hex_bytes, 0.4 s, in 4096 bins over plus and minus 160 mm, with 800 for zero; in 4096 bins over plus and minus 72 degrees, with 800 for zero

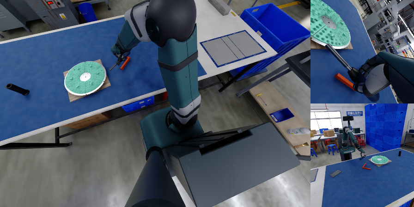R -234 551 550, 6 97 24, -80 -10 59, 24, tips 15 28 123, 22 67 125, 4 68 125. Base. Camera 686, 0 93 36, 100 0 0

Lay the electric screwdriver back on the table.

6FC4AE8D889D897916E78800800800800800800800800800800800800
